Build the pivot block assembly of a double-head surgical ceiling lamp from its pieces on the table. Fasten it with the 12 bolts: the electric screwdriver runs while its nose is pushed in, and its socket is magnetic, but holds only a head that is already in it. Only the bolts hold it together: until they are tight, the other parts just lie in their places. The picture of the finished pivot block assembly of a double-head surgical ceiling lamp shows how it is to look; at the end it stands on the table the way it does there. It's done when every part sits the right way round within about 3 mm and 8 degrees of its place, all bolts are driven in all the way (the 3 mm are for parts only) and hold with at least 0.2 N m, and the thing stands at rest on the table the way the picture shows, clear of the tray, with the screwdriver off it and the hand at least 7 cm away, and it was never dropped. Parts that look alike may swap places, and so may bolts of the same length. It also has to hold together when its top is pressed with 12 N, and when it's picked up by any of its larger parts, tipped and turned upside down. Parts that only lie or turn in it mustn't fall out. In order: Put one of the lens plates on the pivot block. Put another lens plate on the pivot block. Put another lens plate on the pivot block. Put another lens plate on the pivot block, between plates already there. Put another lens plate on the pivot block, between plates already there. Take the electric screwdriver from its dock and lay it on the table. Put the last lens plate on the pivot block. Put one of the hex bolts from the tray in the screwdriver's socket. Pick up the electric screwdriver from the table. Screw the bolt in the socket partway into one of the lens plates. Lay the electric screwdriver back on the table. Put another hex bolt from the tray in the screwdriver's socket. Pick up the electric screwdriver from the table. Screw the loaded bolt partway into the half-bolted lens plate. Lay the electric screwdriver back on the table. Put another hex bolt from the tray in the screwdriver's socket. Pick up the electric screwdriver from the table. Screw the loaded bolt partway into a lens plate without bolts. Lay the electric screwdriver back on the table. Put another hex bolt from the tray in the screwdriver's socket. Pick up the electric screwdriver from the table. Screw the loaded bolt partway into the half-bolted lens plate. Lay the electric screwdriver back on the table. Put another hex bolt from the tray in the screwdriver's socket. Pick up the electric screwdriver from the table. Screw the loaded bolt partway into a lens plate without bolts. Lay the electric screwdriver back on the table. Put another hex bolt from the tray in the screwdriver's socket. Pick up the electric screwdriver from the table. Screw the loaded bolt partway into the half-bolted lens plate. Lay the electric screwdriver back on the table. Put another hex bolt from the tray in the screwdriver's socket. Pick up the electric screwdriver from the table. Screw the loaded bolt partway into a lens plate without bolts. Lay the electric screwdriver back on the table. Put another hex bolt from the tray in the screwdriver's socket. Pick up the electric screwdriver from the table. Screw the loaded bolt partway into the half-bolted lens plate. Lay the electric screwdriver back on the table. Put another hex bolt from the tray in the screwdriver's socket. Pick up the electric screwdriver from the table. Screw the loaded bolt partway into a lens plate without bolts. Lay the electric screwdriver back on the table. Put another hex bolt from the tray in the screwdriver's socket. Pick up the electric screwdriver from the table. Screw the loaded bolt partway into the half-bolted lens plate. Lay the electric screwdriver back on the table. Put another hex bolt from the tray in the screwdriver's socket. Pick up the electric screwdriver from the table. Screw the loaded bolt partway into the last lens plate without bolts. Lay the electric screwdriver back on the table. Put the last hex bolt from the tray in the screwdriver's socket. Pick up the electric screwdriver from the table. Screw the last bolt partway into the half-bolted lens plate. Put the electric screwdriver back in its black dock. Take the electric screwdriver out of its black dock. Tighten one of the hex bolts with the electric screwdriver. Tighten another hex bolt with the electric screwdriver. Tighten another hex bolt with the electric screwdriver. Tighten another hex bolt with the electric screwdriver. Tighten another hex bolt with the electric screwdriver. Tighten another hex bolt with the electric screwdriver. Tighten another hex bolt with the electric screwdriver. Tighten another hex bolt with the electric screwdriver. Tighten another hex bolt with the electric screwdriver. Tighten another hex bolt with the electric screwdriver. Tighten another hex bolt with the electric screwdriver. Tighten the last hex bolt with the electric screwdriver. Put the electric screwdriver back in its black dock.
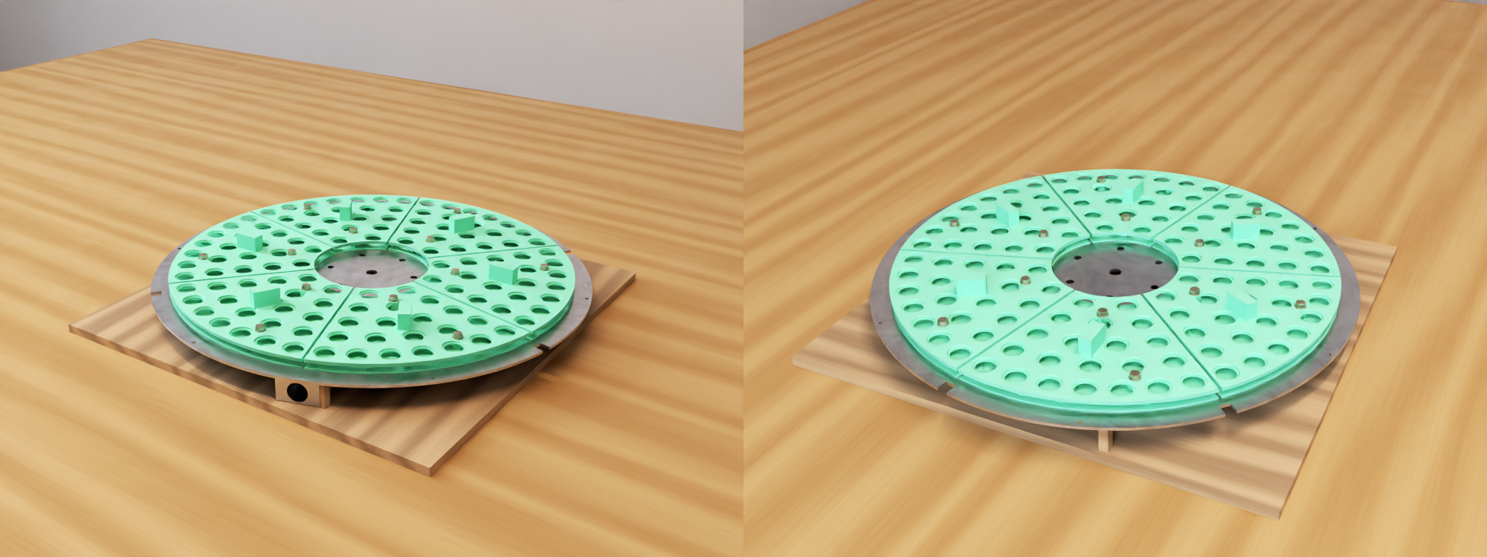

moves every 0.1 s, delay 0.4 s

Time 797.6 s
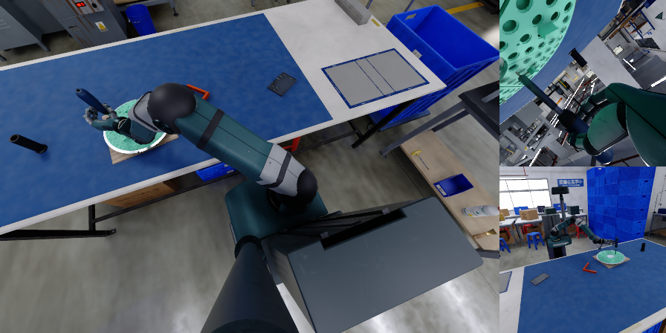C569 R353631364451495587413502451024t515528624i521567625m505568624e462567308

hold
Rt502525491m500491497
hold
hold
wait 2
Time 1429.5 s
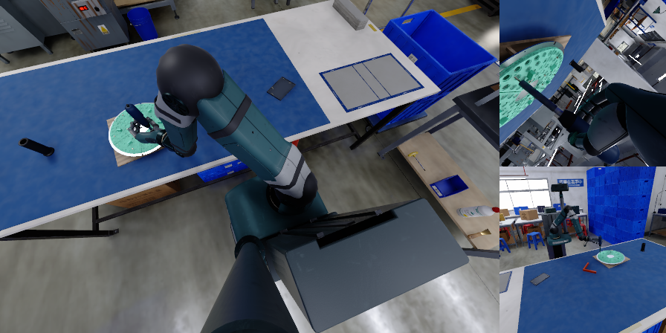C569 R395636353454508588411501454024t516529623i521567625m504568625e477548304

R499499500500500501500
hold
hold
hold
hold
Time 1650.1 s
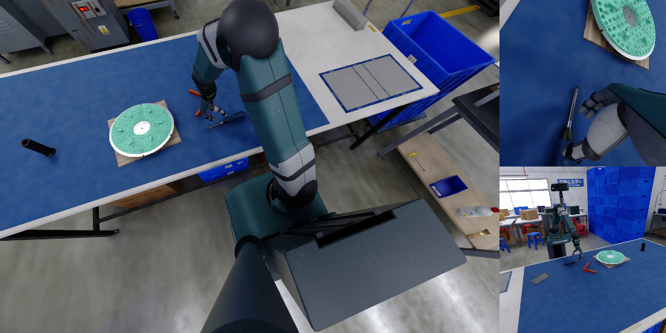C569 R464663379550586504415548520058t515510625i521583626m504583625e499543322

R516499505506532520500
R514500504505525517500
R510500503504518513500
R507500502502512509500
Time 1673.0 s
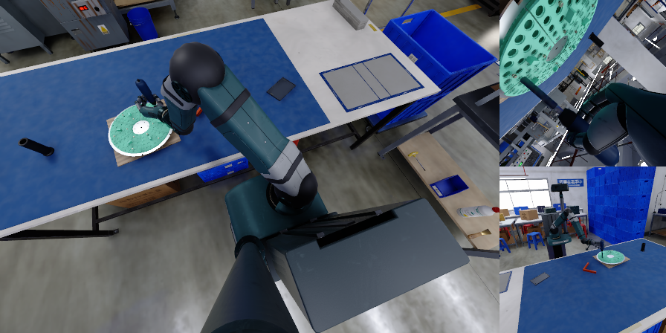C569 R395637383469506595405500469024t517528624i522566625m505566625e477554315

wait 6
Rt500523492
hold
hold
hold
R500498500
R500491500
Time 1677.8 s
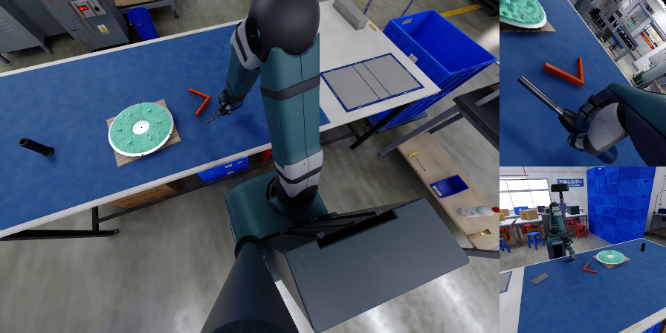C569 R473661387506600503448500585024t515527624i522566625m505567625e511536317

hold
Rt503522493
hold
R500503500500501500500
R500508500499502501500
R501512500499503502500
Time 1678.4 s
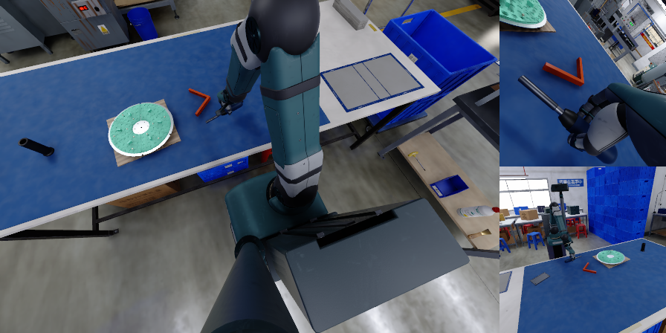C569 R473661387506600503448500585024t515527624i522566625m504567625e511536317

R501514500499503502500
R501513500499503502500
R500511500499503502500
R500508500
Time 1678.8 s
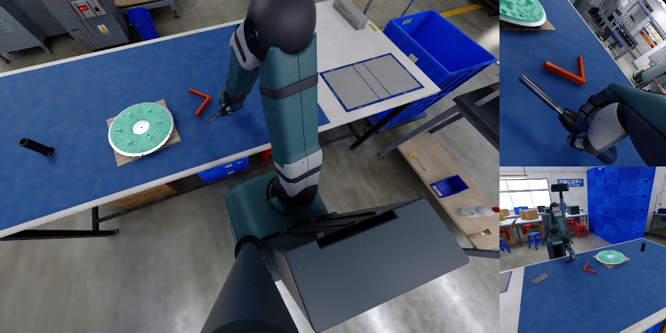C569 R473664387505600502449500586024t515527624i522566625m504567625e510537318

R500506500
R501505500
R501505500
R501505500
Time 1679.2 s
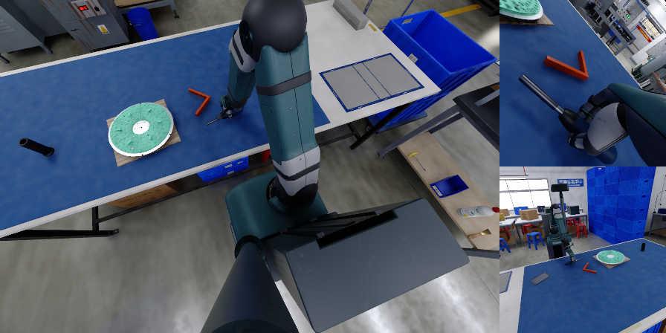C569 R473669386502600501453500588024t515527624i522566625m504567625e509540322

R500505500
hold
hold
hold
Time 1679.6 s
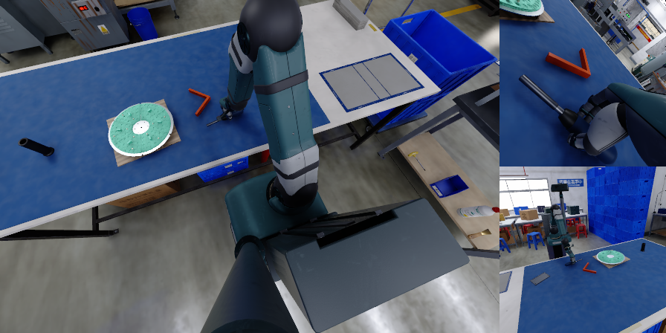C569 R473672386502600501453500588024t515527624i522566625m504567625e508541324

hold
hold
hold
hold
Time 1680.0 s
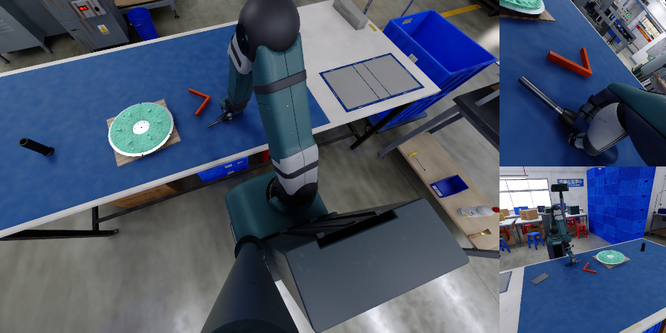C569 R473673387502600501453500588024t516527624i522566625m504567625e507542325

hold
hold
R501500500i499485495
R501501500
hold
Rt502523493m500493498
Rt502523492
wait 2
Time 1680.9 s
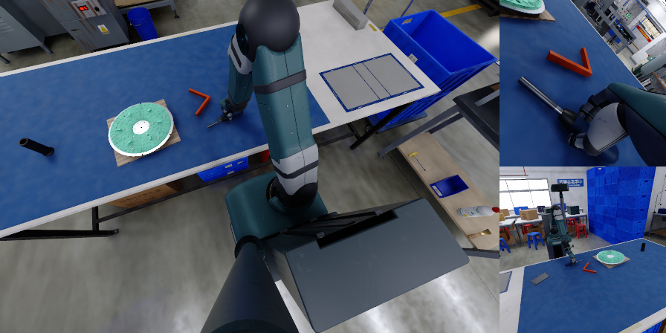C569 R473673387502600501453500588024t516527624i522566625m504566625e507542325

Ri499484495
Rt502524492m500492497
hold
Rt502523492
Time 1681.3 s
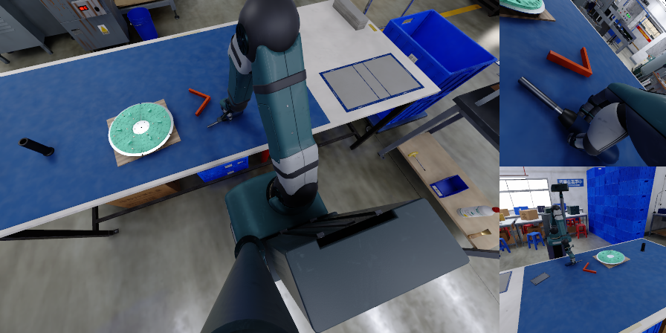C569 R473673387502600501453500588024t516528624i522566625m504567625e507542325

R500501500t502520494i499486496m500493498
Rt501508498i499494498m500497499
Rt500499500i500501500m500501500
Rt500497500i500503500m500503500
Rt500496500i500505500m500505500
Rt500492500i500508500m500509500
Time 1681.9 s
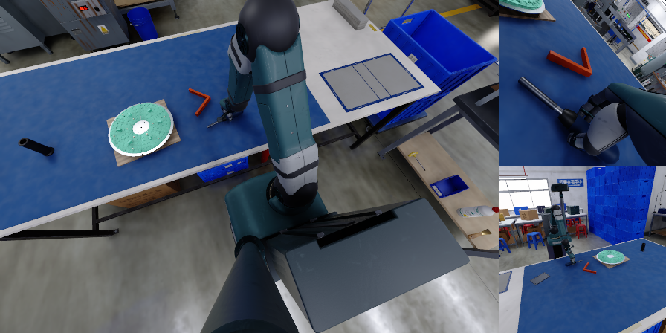C569 R473673387502600501453500588024t516528624i521566625m504567625e507542325

Ri500507500m500506500
R500500500t500495500i500504500
Rt500496500i500503500m500502500
Rt500493500i500507500m500507500
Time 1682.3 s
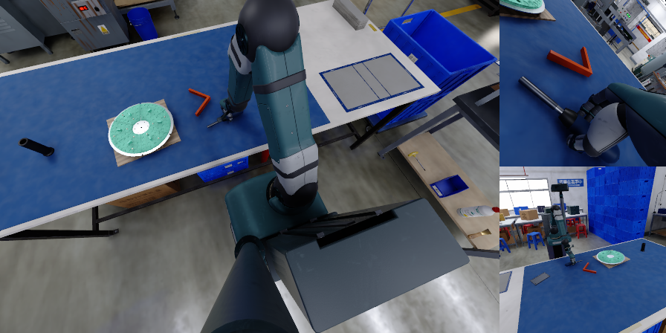C569 R473673386502600501453500588031t516524624i521570625m504570625e507542325

hold
hold
hold
hold
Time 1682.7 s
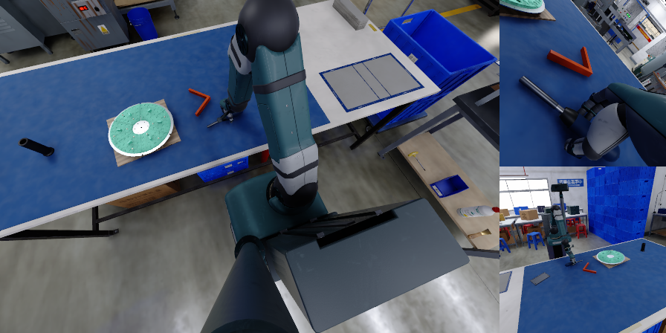C569 R473673386502600501453500588044t515517624i521576625m504576625e507543326

Rt500497500i500502500m500502500
R500498500
R500495500
R500488500
R501482500
R501478501
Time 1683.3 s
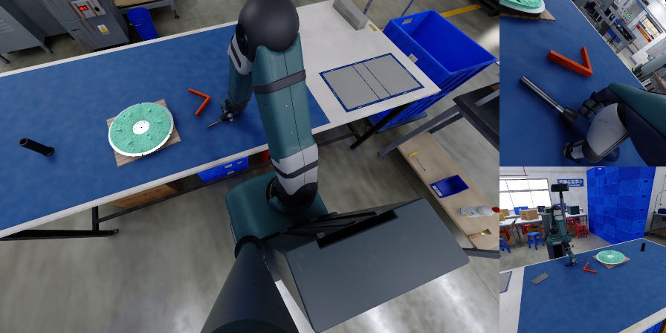C569 R473673386502600501453500588056t515511624i521583625m504583625e507543326

R500477501
R500483501
hold
hold
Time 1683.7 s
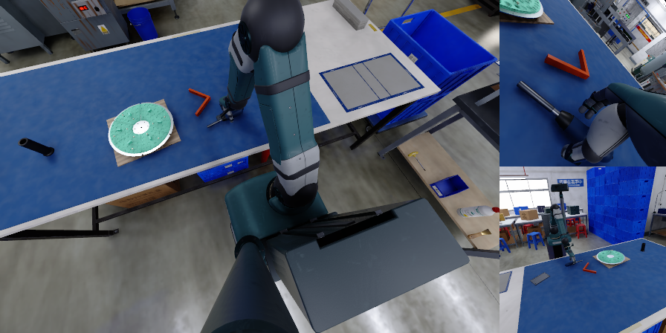C569 R473669386502600501453500588060t515509624i521584625m504584625e508540322

hold
hold
hold
hold
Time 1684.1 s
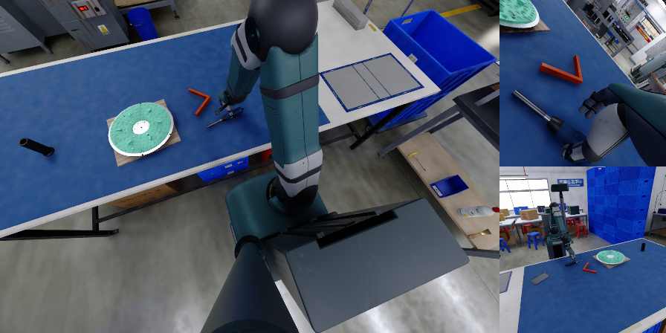C569 R473662387502600501453500588060t515509624i521584625m504584625e511537318

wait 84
R501499501t500495500i500505500m500505500
R504497506500502500500t500490500i500510500m500510500
R509496514499504500500
R516497526499506500500m500506500
R523499536499508500500
R529500541498510500500
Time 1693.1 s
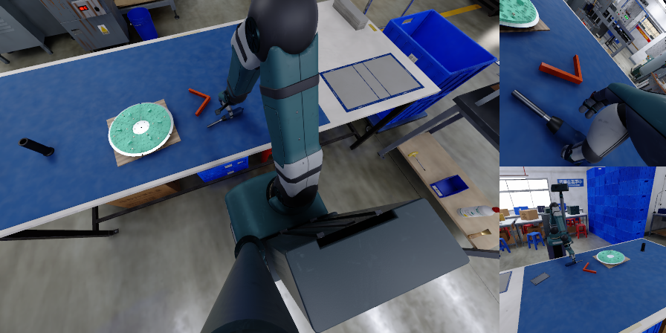C569 R473662387502600501453500588064t515507624i521586625m504586625e511537318

R533500542498510500500
R536500542499510499500
R538500541499510500500
R540499540499510500500
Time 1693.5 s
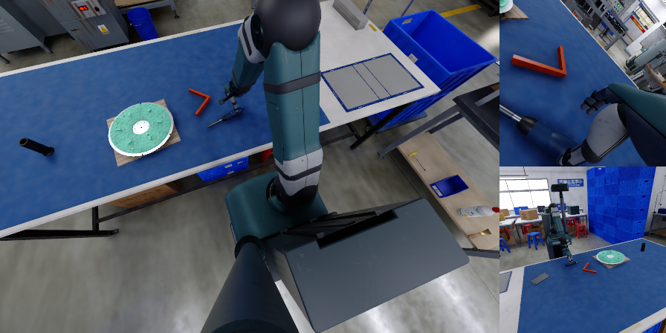C569 R481661399502600499462502593079t515500624i521594625m504594625e513538322

R541499539499509500500
R542498537499509500500
R544499535499509500500
R545499532499509500500
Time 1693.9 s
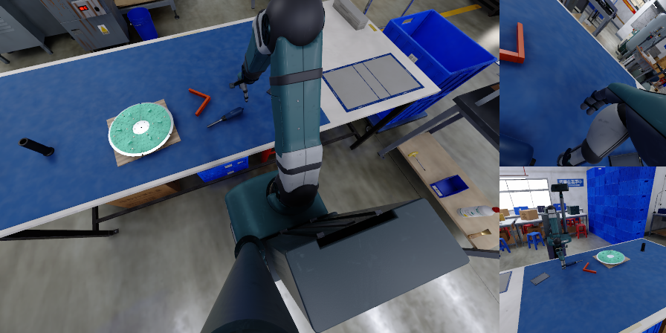C569 R495661416502600496477505597080t515499624i521594625m504594625e517543330

R546499530499509500500
R548499528499509500500
R550499526499509500500
R550500525499509500500
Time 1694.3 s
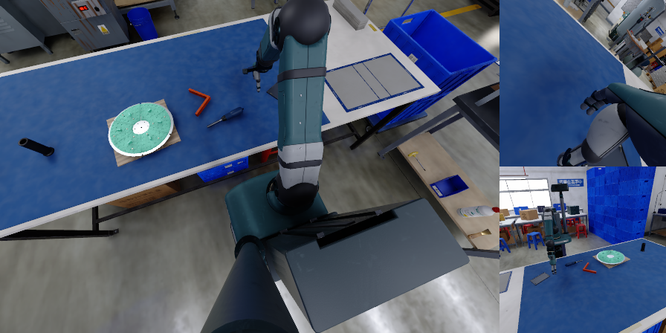C569 R512661431501600493490507599080t515499624i521594625m504594625e524549338

R549501524500508500500
R546504520500508500500
R542506516499507500500
R531513512499505500500
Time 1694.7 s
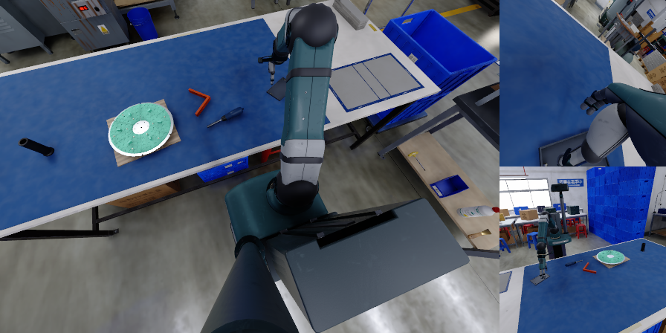C569 R532660442500600491503509600080t515499624i521594625m504594625e531555344

R520519508
R510518504501501500500
R504513501
R501506500
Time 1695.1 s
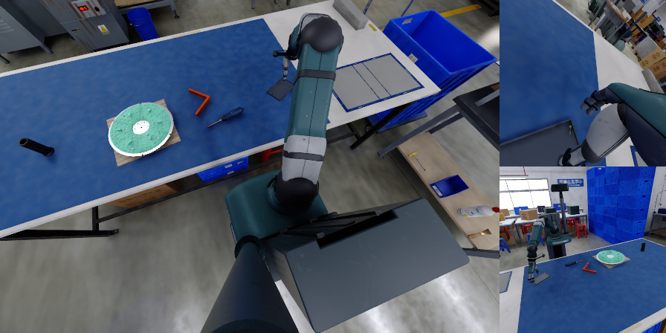C569 R550662450498599489514511598080t515499624i521594625m504594625e539563349

R500503499500500500500
hold
hold
hold
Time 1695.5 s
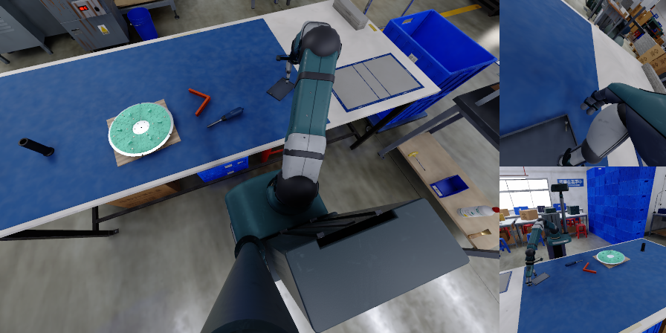C569 R553669451498599489516511598080t515499624i521594625m504594625e542569352

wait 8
R500497500
R499489499499500500500
R497485494497499500500
R493488487494499501500
R491494483492499501500
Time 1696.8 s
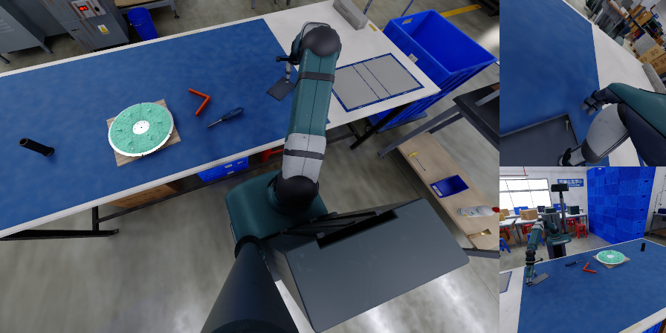C569 R553669451498599489516511598080t515499624i521594625m504594625e542569352

R492498485493499501500
R495499491495499501500
R497500496
hold
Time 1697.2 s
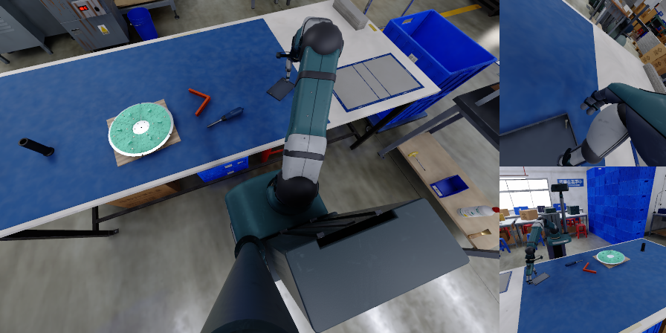C569 R552665448498599485515515598080t515499624i521594625m504594625e541566351

hold
hold
hold
R500504499
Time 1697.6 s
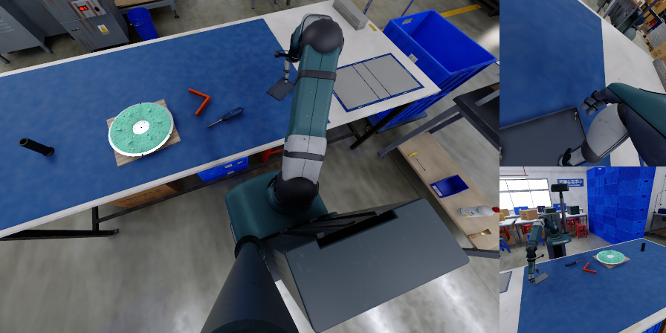C569 R549664444497597478514522597080t515499624i521594625m504594625e540564350

R500508499
R500510499
R500509499
R500507499500500500500
R500506500
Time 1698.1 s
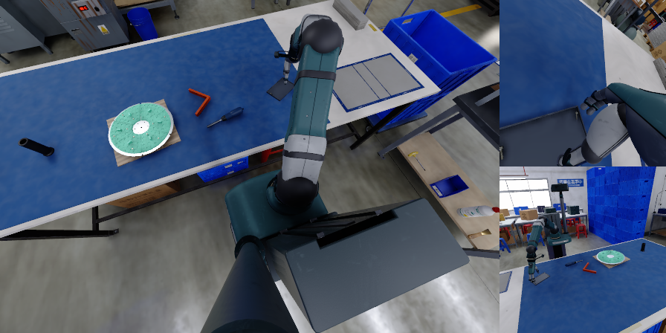C569 R549665444497597478514522597080t515499624i521594625m504594625e540564350

hold
hold
hold
hold
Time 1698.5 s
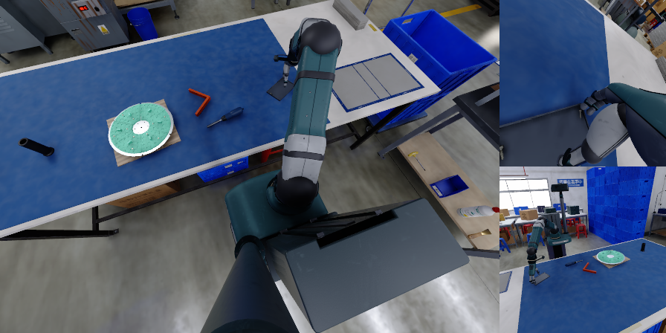C569 R549669443497597478514523596080t515499624i521594625m504594625e540566351

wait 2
R500501500
hold
R500501500
hold
R500501499
hold
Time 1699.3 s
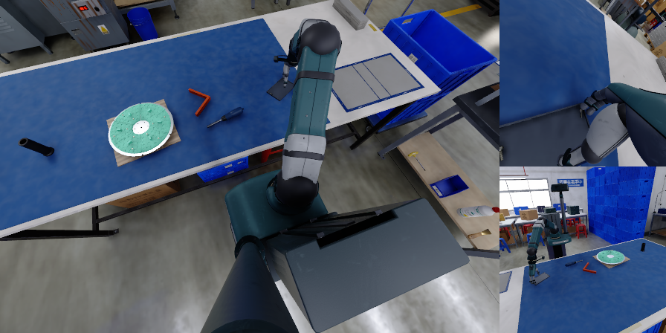C569 R549669443497597478514523596080t515499624i521594625m504594625e540566351

R499502498
R498502497
R497502496
R497501496
R498501496
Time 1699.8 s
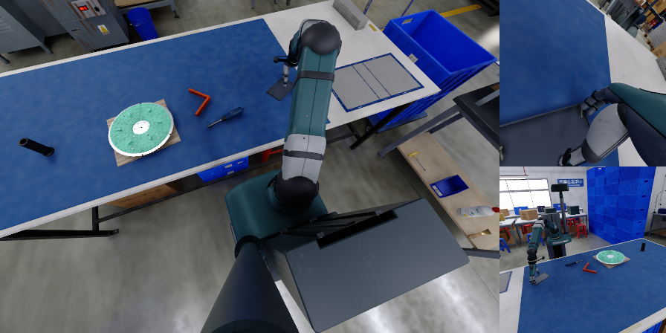C569 R549670443497597478514522597080t515499624i521594625m504594625e540566351

R498501496
R497501496m501499501
R497501497499499500500
R498499497
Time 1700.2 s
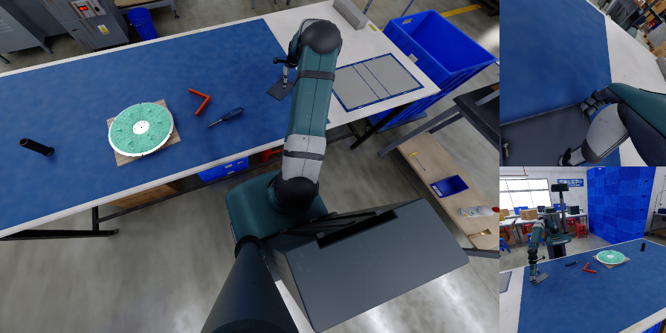C569 R548670442497598478513522597080t515499624i521594625m504595625e540565351

R498500496
R498500496
R498501497
R499501497m499500499
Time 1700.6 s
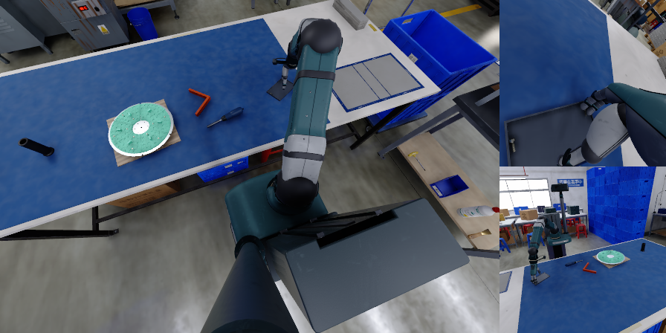C569 R548670440497597477513523597080t515499624i521594625m505594626e540564350

R499501496
R499501496
R499500496m500501500
R499500496
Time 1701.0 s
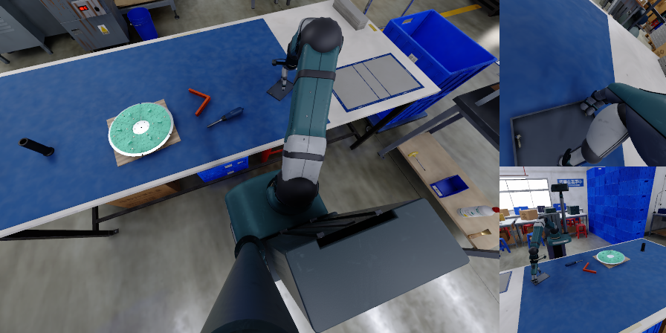C569 R547670439497597477513523597080t515499624i521594625m505594626e539563349

R499501496
R498501496
R499501497
R499501498
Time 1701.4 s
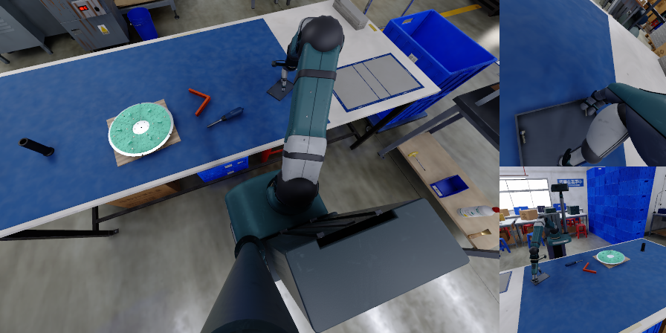C569 R547671437497597477513523597080t515499624i521594625m504594625e539562349

hold
hold
Rm500499501
hold
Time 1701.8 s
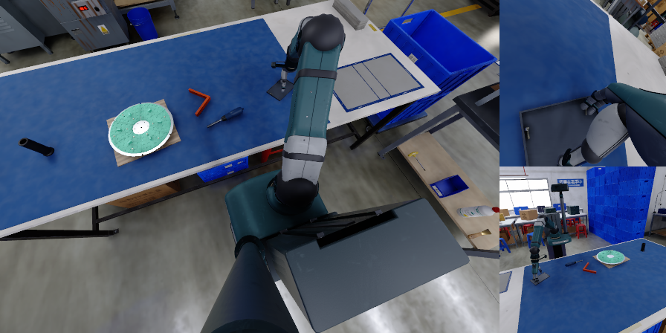C569 R546671436497597478513523597080t515499624i521594625m504595625e539561348

R500496500
R500490500
R502488504504502500500
R506492510511505501500t500503500i500498500
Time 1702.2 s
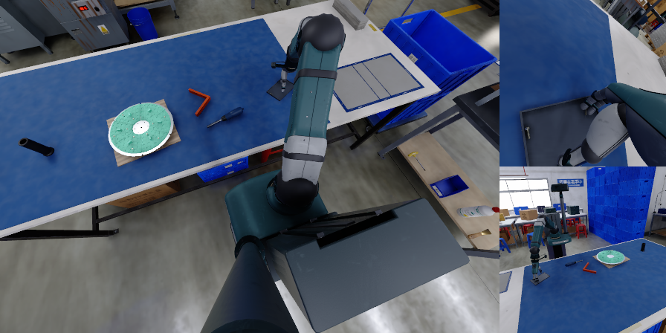C569 R546671436497597478513522597080t515499624i521594625m504595625e539561348

R509499515516507501500t500514500i500487500m500489499
R511503518517508501500
R511505518513506501500t500513500i500488500m500488499
R509506515507503501500t500511500i500488500m500488500
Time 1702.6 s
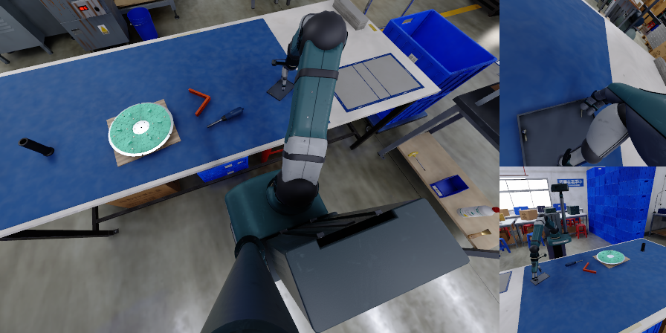C569 R547667437496598482514519597080t515499624i521594625m504594626e539559347

R505506510503501500500t500510500i500488500m500488500
Rt500509500i500488500m500489500
Rt500509500i500488500m500488500
Rt500509500i500490500m500489500
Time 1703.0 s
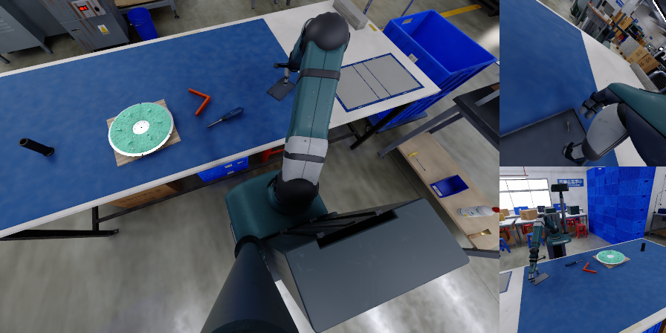C569 R551669445494600502523499597053t515513624i521580625m504582625e540560347

Rt500509500i500495500m500493500
Rt500503500i500497500m500495500
Rt500503500
Rm500501500
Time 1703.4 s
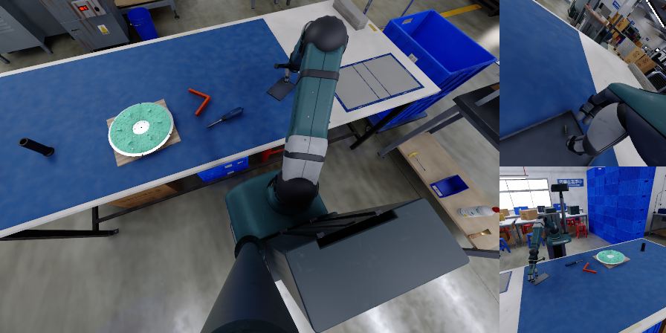C569 R552670447494600504524498597027t515524624i521565626m504568625e541562348

Rt500508498i499494498m500498499
Rt501517495i499489496m500494498
Rt502520493i499486495m500492498
Rt502514495i500491497
Rt499491504i500508503m500504502
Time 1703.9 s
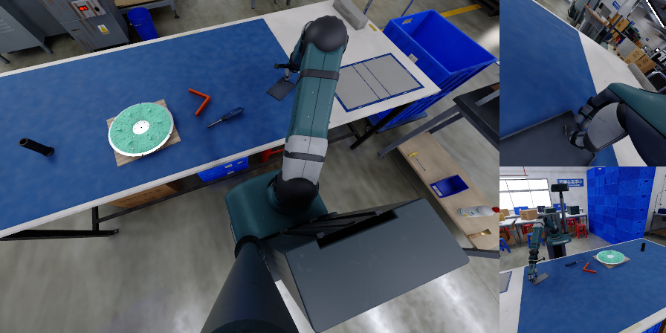C569 R552670447494600504524498597016t515530624i521561626m504561625e541562348

hold
Rt500491503i500507502
hold
Rt500498500
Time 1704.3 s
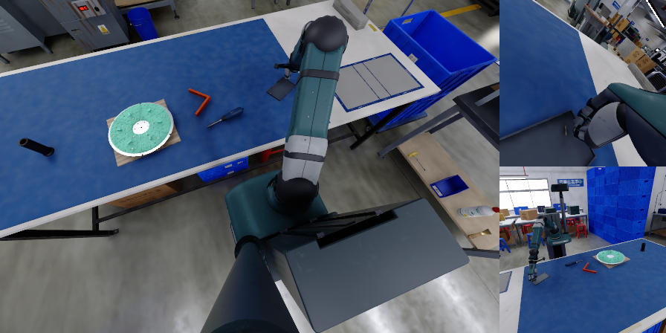C569 R552670447494600504524498597000t516544621i521553623m504555623e541562348

hold
hold
hold
hold
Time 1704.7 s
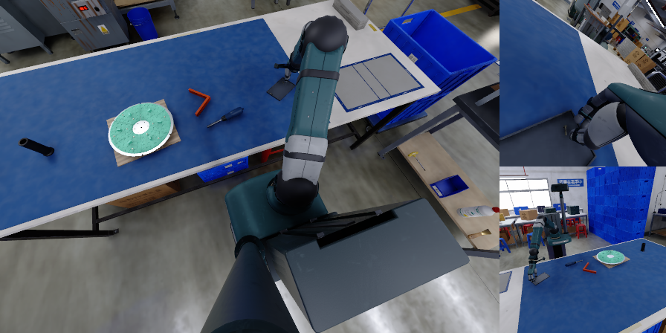C569 R552670447494600504524498597012t515534624i521560625m504560625e541562348

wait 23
Rt500495501i500507502m500497497
Rt500482503i499521503m501486485
Rt500466501i497536500m502482467
Rt500461498i495537497m502488459
Rt500470496i495526495m501497466
Rm501501481
hold
Rm500500497
